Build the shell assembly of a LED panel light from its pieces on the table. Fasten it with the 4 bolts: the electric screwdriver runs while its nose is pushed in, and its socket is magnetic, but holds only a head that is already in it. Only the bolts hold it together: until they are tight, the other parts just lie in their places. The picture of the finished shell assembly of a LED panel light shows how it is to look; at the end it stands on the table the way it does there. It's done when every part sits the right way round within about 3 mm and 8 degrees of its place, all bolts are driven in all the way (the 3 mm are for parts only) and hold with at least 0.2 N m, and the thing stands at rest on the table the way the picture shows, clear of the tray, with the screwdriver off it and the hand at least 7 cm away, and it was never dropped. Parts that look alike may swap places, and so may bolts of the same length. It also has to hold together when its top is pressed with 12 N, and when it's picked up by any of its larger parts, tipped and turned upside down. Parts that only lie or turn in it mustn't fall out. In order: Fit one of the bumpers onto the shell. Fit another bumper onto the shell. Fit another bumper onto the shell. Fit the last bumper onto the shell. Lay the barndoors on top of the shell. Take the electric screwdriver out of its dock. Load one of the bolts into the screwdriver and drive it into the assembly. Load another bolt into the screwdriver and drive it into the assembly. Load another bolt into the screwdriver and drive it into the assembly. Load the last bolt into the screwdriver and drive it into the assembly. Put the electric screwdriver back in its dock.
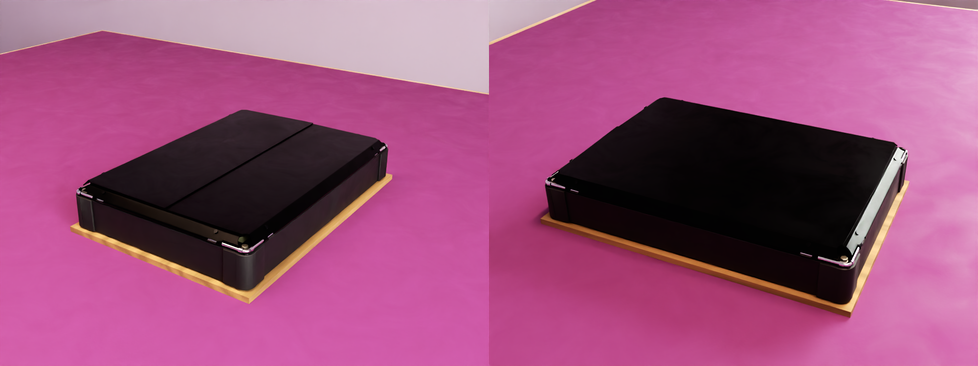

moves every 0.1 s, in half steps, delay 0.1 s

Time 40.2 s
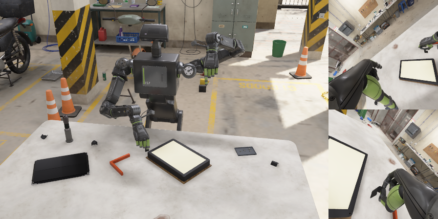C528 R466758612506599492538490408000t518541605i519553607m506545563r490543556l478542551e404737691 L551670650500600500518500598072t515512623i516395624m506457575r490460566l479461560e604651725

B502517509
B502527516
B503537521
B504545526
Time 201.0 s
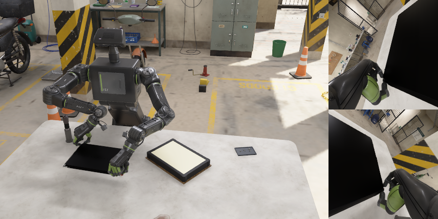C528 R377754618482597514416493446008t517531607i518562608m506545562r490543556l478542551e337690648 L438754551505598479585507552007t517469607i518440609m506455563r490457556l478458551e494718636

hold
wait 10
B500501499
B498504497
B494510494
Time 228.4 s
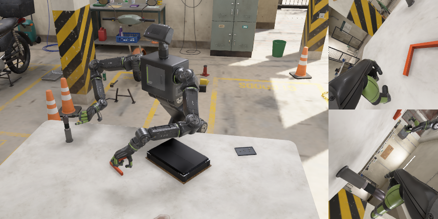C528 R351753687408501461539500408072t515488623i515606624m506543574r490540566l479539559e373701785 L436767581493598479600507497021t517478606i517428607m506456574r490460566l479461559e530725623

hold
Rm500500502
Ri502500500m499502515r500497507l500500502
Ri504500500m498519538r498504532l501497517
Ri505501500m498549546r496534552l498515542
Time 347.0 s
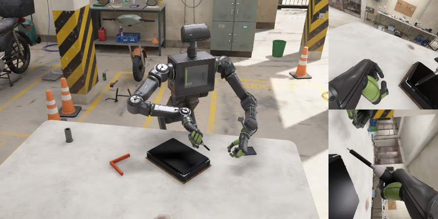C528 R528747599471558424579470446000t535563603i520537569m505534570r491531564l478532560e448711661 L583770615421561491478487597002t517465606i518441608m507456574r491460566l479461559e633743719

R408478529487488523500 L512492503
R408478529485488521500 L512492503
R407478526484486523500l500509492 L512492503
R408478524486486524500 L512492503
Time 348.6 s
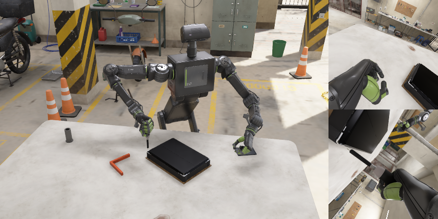C528 R464736616480511403598508481000t535563603i520537569m506534569r491531564l478532560e410684715 L590766617421561491478486597002t517465606i518441608m507456574r491460566l479461559e637740720

hold
hold
hold
hold
hold
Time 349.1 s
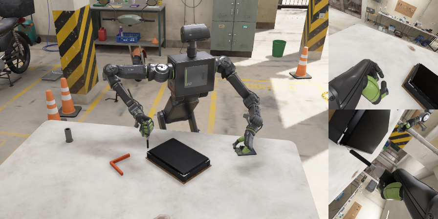C528 R464737616480511403598509481000t535563603i520537569m506534569r491531564l478532560e410684715 L590766617421561491478486597002t517465606i518441608m507456574r491460566l479461559e637740720

R504500505
R504506508
R504510508
R504514505
R503512502
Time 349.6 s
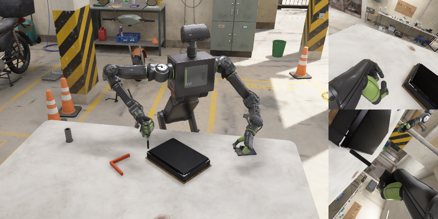C528 R465738617480511403598509481000t535563603i520537569m506534569r491531564l478532560e410685715 L590766617421561491478486597002t517465606i518441608m507456574r491460566l479461559e637740720

R503508502
hold
hold
R501496503
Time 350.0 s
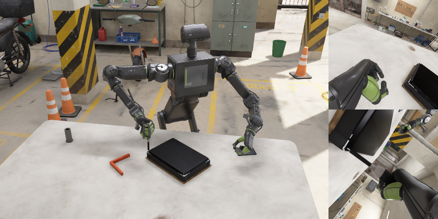C528 R465741617480511403598509481000t535563603i520537569m506534569r491531564l478532560e410685713 L590766617421561491478486597002t517465606i518441608m507456574r491460566l479461559e637740720

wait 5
R499498502
R499500502
hold
hold
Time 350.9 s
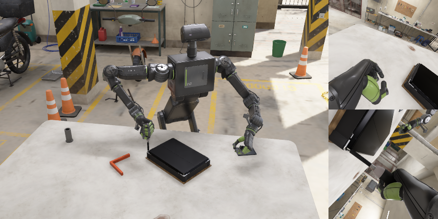C528 R465741617480511403598509481000t535563603i520537569m506534569r491531564l478532560e410685713 L590766617421561491478486597002t517465606i518441608m507456574r491460566l479461559e637740720

R502500504
hold
R499500504
hold
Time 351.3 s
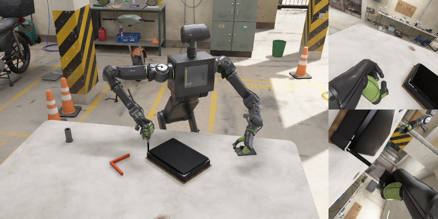C528 R465742617480511403598509481000t535563603i520537569m506534569r491531564l478532560e410686712 L590766617421561491478486597002t517465606i518441608m507456574r491460566l479461559e637740720

R498500503
hold
R500498500
R501498498
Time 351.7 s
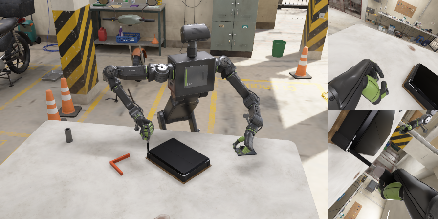C528 R464742617480511403598509481000t535563603i520537569m506534569r491531564l478532560e410686712 L590766617421561491478486597002t517465606i518441608m507456574r491460566l479461559e637740720

R504500498
hold
R504498501
R506498502i500508489
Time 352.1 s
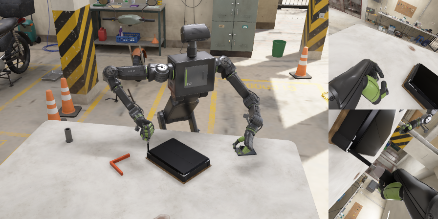C528 R465743616480512403598509481000t535563603i520537569m506534569r491531564l478532560e410686711 L590766617421561491478486597002t517465606i518441608m507456574r491460566l479461559e637740720

R504498505
R503498507
R500500507
R499500509
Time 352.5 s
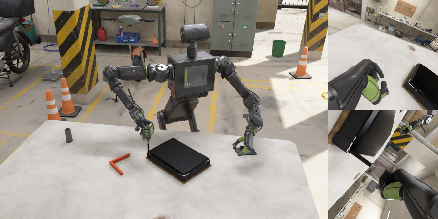C528 R465743617480511403598509481000t535563603i520537569m506534569r491531564l478532560e410686711 L590766617421561491478486597002t517465606i518441608m507456574r491460566l479461559e637740720

R495502507
hold
R499500502
R498500499
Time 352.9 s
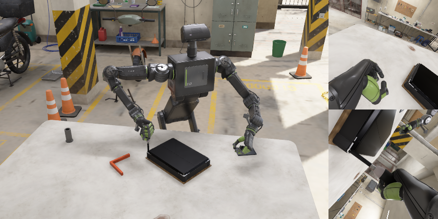C528 R465743617480511403598509481000t535563603i520537569m506534569r491531564l478532560e410686712 L590766617421561491478487597002t517465606i518441608m507456574r491460566l479461559e637740720

R500498500
R502498501
hold
R502498504l501509493
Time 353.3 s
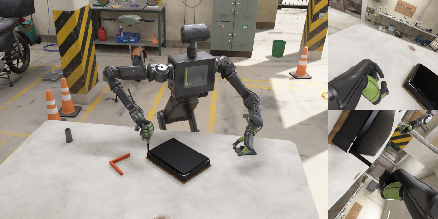C528 R465743617480512403598508481000t535563603i520537569m506534569r491531564l478532560e410686711 L590766617421561491478486597002t517465606i518441608m507456574r491460566l479461559e637740720

hold
hold
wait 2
Re509466465
hold
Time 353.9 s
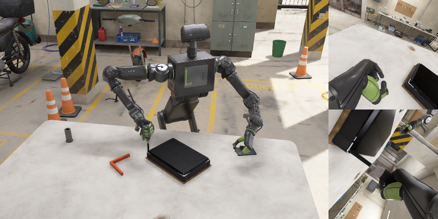C528 R465743617480512403598509481000t535563603i520537569m506534569r491531564l478532560e410686711 L590766617421561491478486597002t517465606i518441608m507456574r491460566l479461559e637740720

R503506499
R501512498r498510484
R499510502
R499508502l501509492
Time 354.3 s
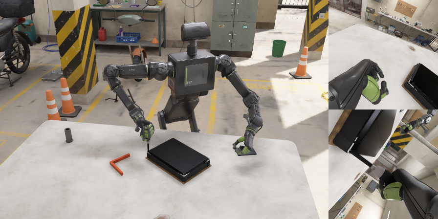C528 R465744616480512403598508481000t535563603i520537569m505534569r490531564l478532560e411682706 L590766617421561491478486597002t517465606i518441608m507456574r491460566l479461559e637739720

hold
R500506500
Rr499510484
hold
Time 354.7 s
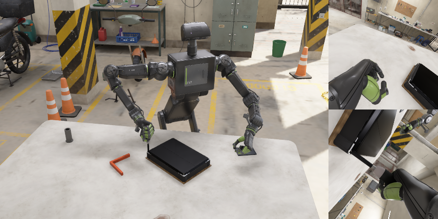C528 R465745616480513403598508481000t535563603i520537569m505534569r490531564l478532560e411682706 L590766617421561491478487597002t517465606i518441608m507456574r491460566l479461559e637739720

Rr500510484
R499504502
hold
R499506502
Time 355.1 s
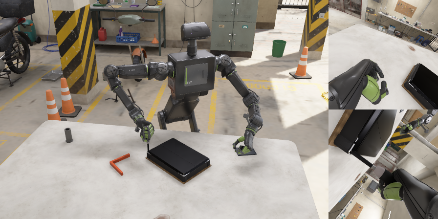C528 R465745616480513403598508481000t535563603i520537569m505534569r491531564l478532560e411682706 L590766617421561491478487597002t517465606i518441608m507456574r491460566l479461559e637739720

hold
R499504502
hold
hold
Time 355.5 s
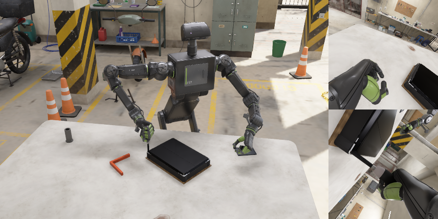C528 R465745616480513403598508481000t535563603i520537569m505534569r491531564l478532560e411682706 L590766617421561491478487597002t517465606i518441608m507456574r491460566l479461559e637739720

Rl502509491
R501506503
hold
R500504500
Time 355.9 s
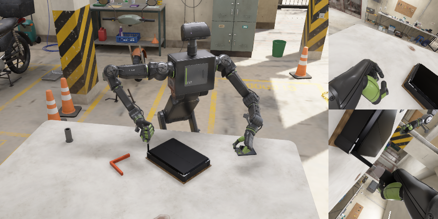C528 R465745616480513403598508481000t535563603i520537569m505534569r491531564l478532559e411682706 L590766617421561491478487597002t517465606i518441608m507456574r491460566l479461559e637739720

Rm499513491
R499504502l501509492
hold
R499506502
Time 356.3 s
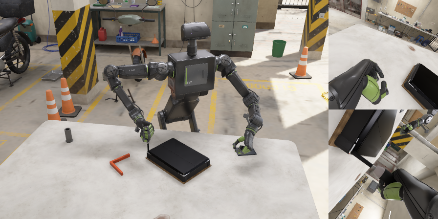C528 R465745616480513403598508481000t535563603i520537569m505534569r491531564l478532560e411682706 L590766617421561491478487597002t517465606i518441608m507456574r491460566l479461559e637739720

hold
hold
Rm500513491
hold
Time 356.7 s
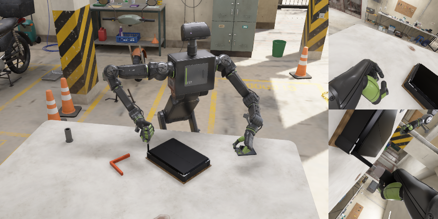C528 R465746616480513403598508481000t535563603i520537569m505534569r491531564l478532560e411683706 L590766617421561491478487597002t517465606i518441608m507456574r491460566l479461559e637739720

hold
hold
hold
hold
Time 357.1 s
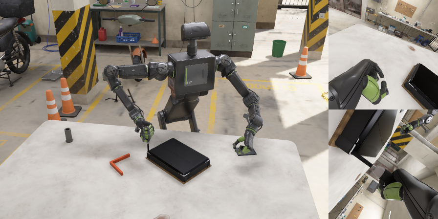C528 R465746616480513403598508481000t535563603i520537569m505535569r491531564l478532560e411683706 L590766617421561491478487597002t517465606i518441608m507456574r491460566l479461559e637739720

R500506500
Rm500512490
Rr499510485
hold
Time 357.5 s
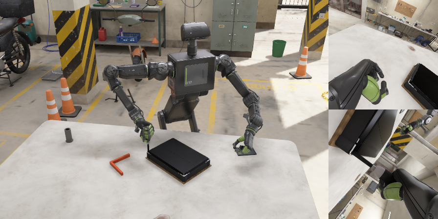C528 R465746616481513403598508482000t535563603i520537569m505535569r491531564l478532560e411683706 L590765617421561491478487597002t517465606i518441608m507456574r491460566l479461559e637739720

hold
hold
hold
R501504503
hold
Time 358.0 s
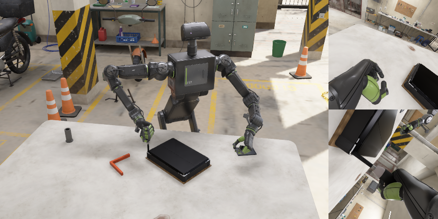C528 R465746616480513403598508481000t535563603i520537569m505534569r491531564l478532560e411683706 L590765617421561491478487597002t517465606i518441608m507456574r491460566l479461559e637739720

Rm501512490
Rl502509492
hold
Re511484469
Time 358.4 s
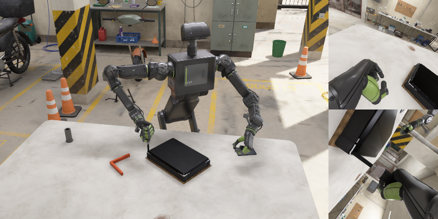C528 R465746616480513403598509481000t535563603i520537569m506534569r491531564l478532560e411683706 L590766617421561491478487597002t517465606i518441608m507456574r491460566l479461559e637739720

hold
Rm500512491
hold
R499504502m499512490
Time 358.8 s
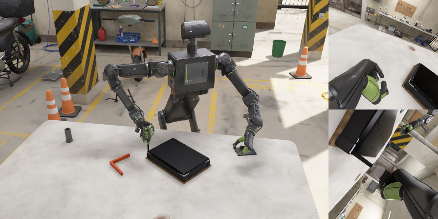C528 R465746616480513403598509482000t535563603i520537569m506535570r491531564l478532560e412680702 L590766617421561491478486597002t517465606i518441608m507456574r491460566l479461559e636737720

hold
hold
hold
Rl501509492
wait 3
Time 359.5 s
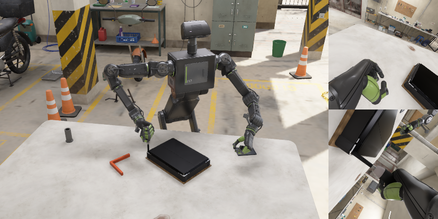C528 R465746616480513403598509481000t535563603i520537569m505534569r491531564l478532560e412680702 L590766617421561491478487597002t517465606i518441608m507456574r491460566l479461559e636737720

hold
hold
R499506502
hold
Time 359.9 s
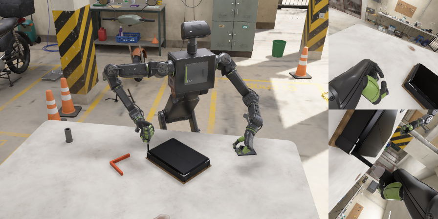C528 R465746616480513403598508481000t535563603i520537569m505534569r491531564l478532560e412680702 L590765617421561491478487597002t517465606i518441608m507456574r491460566l479461559e636737720

hold
hold
hold
hold
hold
Rm500512491
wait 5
Rr500510484
hold
hold
hold
Rl501509491
hold
hold
hold
Ri500508490
hold
hold
R499504502
hold
hold
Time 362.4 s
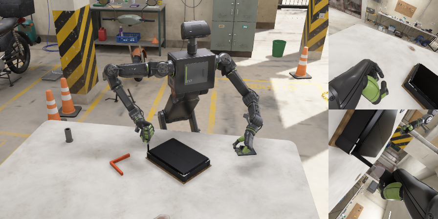C528 R465746616480513403598509481000t535563603i520537569m505534569r491531564l478532559e412680702 L590766617421561491478487597002t517465606i518441608m507456574r491460566l479461559e636737720

hold
Rr499510485
Rm500512490
hold
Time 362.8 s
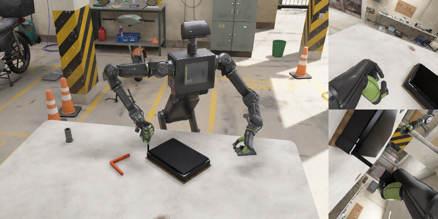C528 R465746616480513403598508481000t535563603i520537569m505534569r491531564l478532559e412680702 L590766617421561491478487597002t517465606i518441608m507456574r491460566l479461559e636737720

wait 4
Rl502509492
hold
hold
hold
Rl501509492
hold
hold
hold
L503498509498504499500
R499502502 L507498522497510498500
R499500502 L512502542492520497500
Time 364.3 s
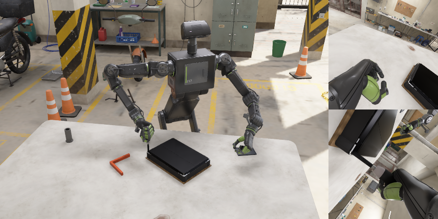C528 R465746616480513403598508481000t535563603i520537569m506534569r491531564l478532560e412680702 L591765618421561491479487597002t517465606i518441608m507456574r491460566l479461559e636737721

R499498502r499510484 L518504563489530495500
R499494502 L522508578487538494500
R499490502 L528508587486542493500
R499482502 L529510592484544491500
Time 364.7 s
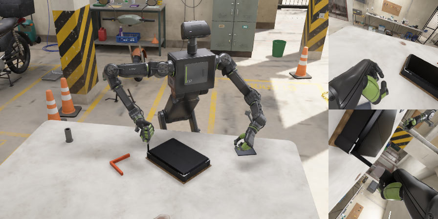C528 R465745616480513403598508481000t535563603i520537569m506534569r491531564l478532560e412679703 L594767630423564503499494600002t517465606i518441608m507456574r491460566l479461559e641738728

R500474500 L528508594484546491500
R503462499496502502500 L528508597486546493500
R506460499497502501500 L530508598486546493500
R511460495497504501500 L530510598484544491500
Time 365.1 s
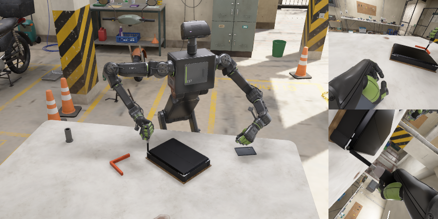C528 R464741616479512403598509480000t535563603i520537569m506534569r491531564l478532560e412677704 L600769650431570519531505595002t517465606i518441608m507456574r491460566l479461559e647738738

R516458491497508501500i499508489 L529512595484544491500
R521456487496512499500 L529514595486546493500
R524460483494514498500 L528512597486546493500
R530464477494516498500 L527510598486544493500
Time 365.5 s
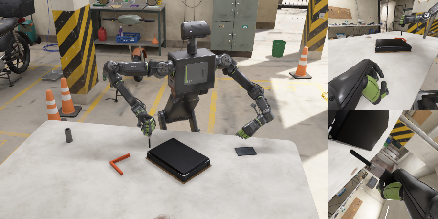C528 R467732614474509404596508474000t535563603i520537569m506534569r491531564l478532560e412676705 L607772671444577531561512578002t517465606i518441608m507456574r491460566l479461559e651736748

R532464474494518498500 L526508600486544493500
R534466475494518498500m500513491 L526506597487544491500e526472544
R534466475494518498500 L526508597487544491500
R534466475493520500500i500508489 L526510597484546491500
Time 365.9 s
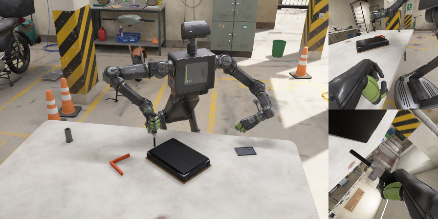C528 R473725608462505408592506462000t535563603i520537569m506534569r491531564l478532560e413684699 L613774692461584538583515553002t517465606i518441608m507456574r491460566l479461559e656732758

R535468473493520500500 L523510593484546491500
R534470475494518498500 L523510593487544491500
R527472478496516499500 L524510596487544491500
R521474483496514499500 L524508596486542493500
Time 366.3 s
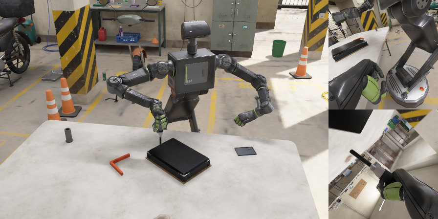C528 R480719602449500414586503449000t535563603i520537569m506535570r491531564l478532560e418696689 L619777712479590537597514521002t517465606i518441608m507456574r491460566l479461559e660725769

R519478486497510498500 L524506592486540493500
R516484491497508498500 L520506574489532495500
R512488493m499512490 L514504553493522495500
R505494496498502499500r499511485 L509502530497512498500
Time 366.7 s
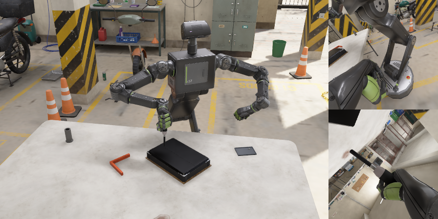C528 R484715599442498419581501442000t535563603i520537569m506535570r491531564l478532560e424703683 L624779731494595532599509491002t517465606i518441608m507456574r491460566l479461559e664713779

R500496500
hold
L499498502
hold
B500500499
B502502493
